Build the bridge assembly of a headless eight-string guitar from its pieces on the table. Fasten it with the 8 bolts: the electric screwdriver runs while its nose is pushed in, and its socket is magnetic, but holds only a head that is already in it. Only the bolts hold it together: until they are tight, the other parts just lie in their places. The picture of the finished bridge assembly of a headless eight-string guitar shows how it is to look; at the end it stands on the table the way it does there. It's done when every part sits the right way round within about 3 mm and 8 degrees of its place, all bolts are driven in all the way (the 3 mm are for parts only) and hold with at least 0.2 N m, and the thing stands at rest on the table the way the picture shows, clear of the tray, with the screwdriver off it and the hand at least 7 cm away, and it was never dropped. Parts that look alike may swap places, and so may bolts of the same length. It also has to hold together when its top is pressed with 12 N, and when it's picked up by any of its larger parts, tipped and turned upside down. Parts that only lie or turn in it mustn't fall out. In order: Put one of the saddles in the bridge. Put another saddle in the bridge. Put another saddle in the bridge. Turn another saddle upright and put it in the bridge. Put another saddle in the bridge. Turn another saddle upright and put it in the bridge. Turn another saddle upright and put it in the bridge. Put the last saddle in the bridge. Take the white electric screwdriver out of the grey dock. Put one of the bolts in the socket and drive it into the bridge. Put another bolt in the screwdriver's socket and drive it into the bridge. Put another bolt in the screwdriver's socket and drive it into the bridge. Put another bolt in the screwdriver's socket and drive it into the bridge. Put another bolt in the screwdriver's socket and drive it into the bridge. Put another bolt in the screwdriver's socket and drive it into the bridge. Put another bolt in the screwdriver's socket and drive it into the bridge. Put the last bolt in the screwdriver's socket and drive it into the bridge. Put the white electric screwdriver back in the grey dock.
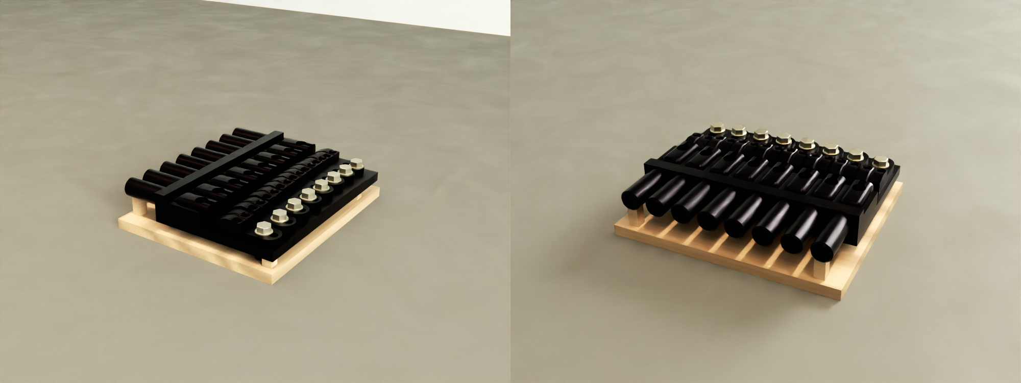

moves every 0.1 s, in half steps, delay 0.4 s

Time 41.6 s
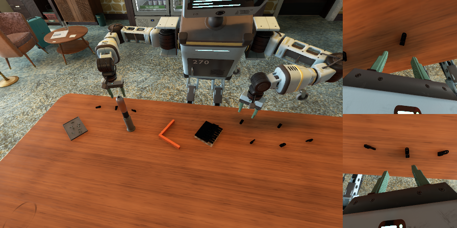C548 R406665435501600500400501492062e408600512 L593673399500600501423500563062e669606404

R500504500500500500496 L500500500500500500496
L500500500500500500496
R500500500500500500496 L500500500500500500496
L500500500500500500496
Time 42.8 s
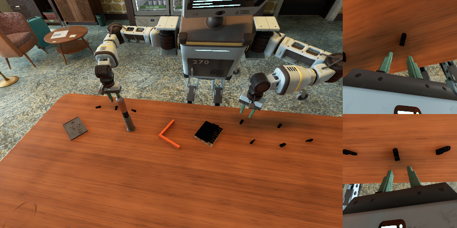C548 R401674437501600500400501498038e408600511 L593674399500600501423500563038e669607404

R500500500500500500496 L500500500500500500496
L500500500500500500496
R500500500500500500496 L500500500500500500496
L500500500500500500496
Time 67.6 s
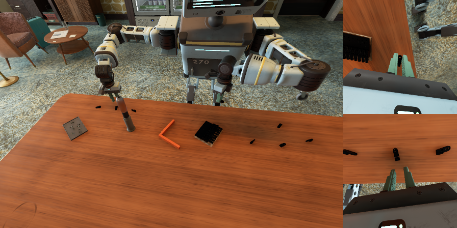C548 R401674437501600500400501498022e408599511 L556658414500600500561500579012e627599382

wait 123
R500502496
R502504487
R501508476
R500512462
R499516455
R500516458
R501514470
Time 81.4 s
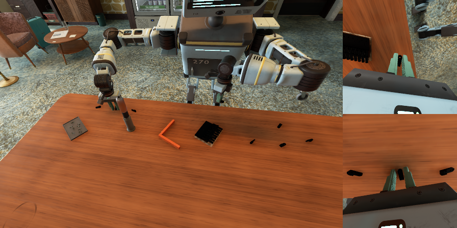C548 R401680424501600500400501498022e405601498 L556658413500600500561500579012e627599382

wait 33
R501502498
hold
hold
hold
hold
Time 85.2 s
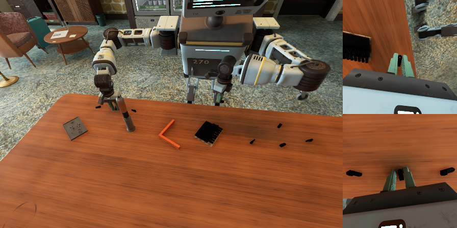C548 R401680424501600500400501498022e405601498 L556658414500600500561500579012e627599382

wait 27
R498500499500500500496
hold
R500500500500500500496
hold
R500500500500500500496 L500500500500500500497
hold
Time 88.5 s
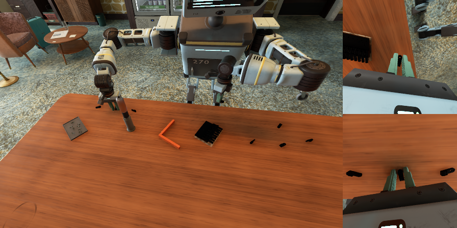C548 R401680424501600500400501498018e405602497 L556658414500600500561500579012e627599382

R500500500500500500497
R500494500
R500486500500500500497
R505468498500498500500
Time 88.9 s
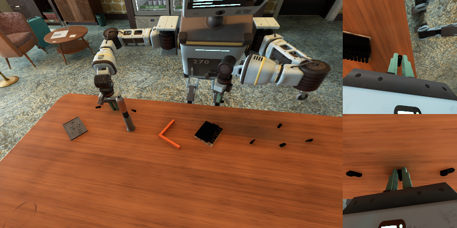C548 R401680424501600500400501498013e405601497 L556658414500600500561500579012e627599382

R514450498500494500497
R535442492500476500500
R558448486500456500500
R572464479500438500500
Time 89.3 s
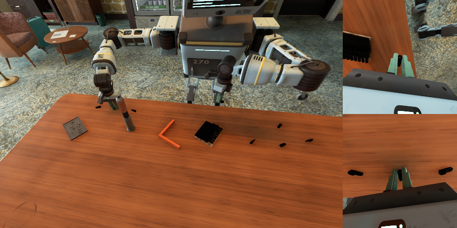C548 R401677424501600500400501498013e405601498 L556658413500600500561500579012e627599382

R574480480502428501500
R572490479502422501500
R571496481500420500500
R572498479498420499500
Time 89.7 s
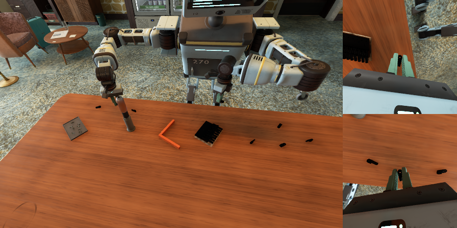C548 R412666421501600500405500469013e405600497 L556658414500600500561500579012e627599382

R573500482501422498500
R571500481501422498500
R574500480500420500500
R573498482500422500500e502500445
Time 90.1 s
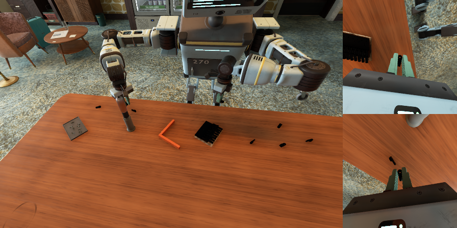C548 R426665418500600500433500426012e404601492 L556658413500600500561500579012e627599382

R573498482500422500500
R572500479500422500500
R571504481501420498500e510502434
R570500480501422498500
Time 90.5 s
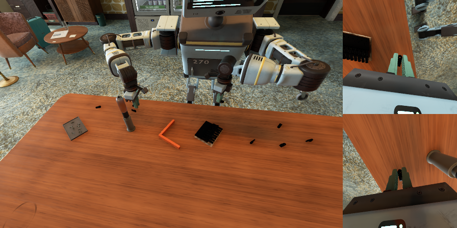C548 R444665413500600500493500400012e404603479 L556658414500600500561500579012e627599382

R570496480500422500500
R572498479498420499500
R570500480500422500500
R571500481501422498500e530498430
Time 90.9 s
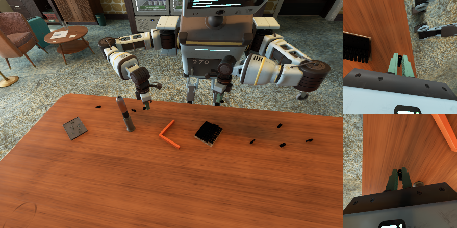C548 R459665409500600501550500413012e406603465 L556659413500600500561500579012e627600382

R571500481501422498500
R571500481500420500500
R570502483500422500500
R571500481498422499500e544498432
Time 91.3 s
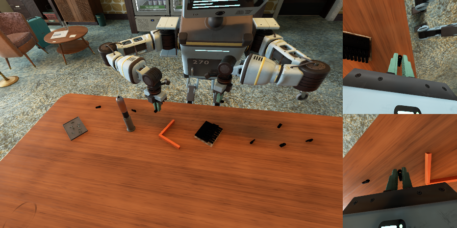C548 R472664406500600500586500449012e410604454 L556658414500600500561500579012e627599382

R572500479500420500500
R572498479500420500500
R575498478499422497500
R578504480501430498500
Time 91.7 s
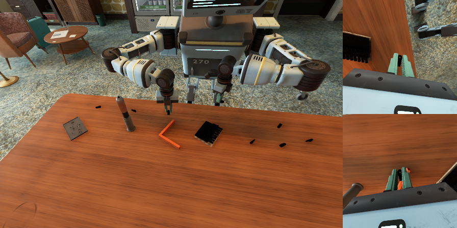C548 R490665401500600500599500513012e420604435 L556659413500600500561500579012e627599382

R584504478500440500500e573498440
R579508478500458500500
R567514481500478500500
R545518489
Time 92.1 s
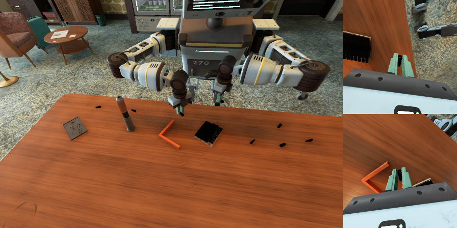C548 R506665397500600501576499565012e433605422 L556658414500600500561500579012e627600382

R523516493498498499500
R510514498
hold
hold
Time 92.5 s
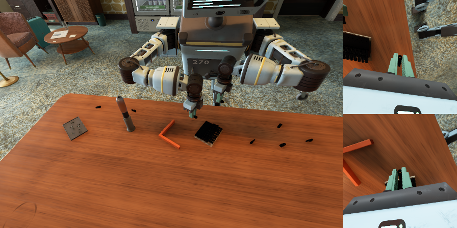C548 R520667393500600501561499579013e446606413 L556659413500600500561500579012e627599382

hold
hold
hold
hold
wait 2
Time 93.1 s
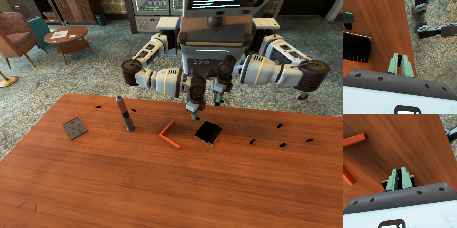C548 R521669393500600501561499579013e447607412 L556658414500600500561500579012e627599382

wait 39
R504500497
R511502492
R519502485
R526504479
R531504477
R533506474
R530506475
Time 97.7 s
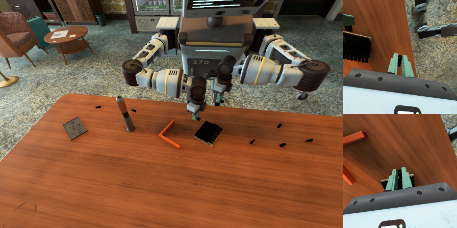C548 R523670391500600501561499579013e449607411 L556658414500600500561500579012e627599382

R526508479
R519510485
R512510490
R504510495
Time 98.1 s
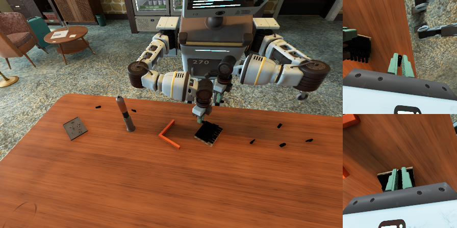C548 R529671387500600501561499579013e455608409 L556658414500600500561500579012e627599382

R501510498
R500510500
R502508501
R502506501
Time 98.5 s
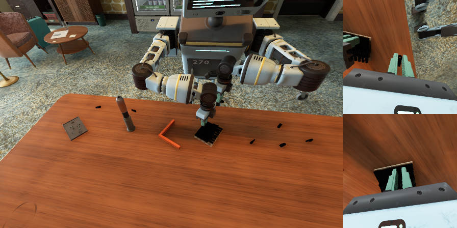C548 R533673384500600501561499579013e460609407 L556658413500600500561500579012e627599382

R500506500
R500506500
hold
hold
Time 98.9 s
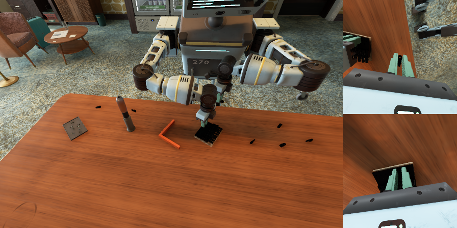C548 R533675384500600501561499579013e460610407 L556658414500600500561500579012e627599382

hold
hold
hold
hold
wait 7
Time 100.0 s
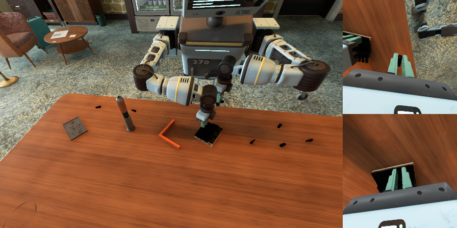C548 R533675384500600501561499579012e460611407 L556658413500600500561500579012e627599382

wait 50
R499500502
hold
hold
R500500500499500502504
hold
R500492500500500500500
R500480500
R485466504500502500506
R461454512500504500500
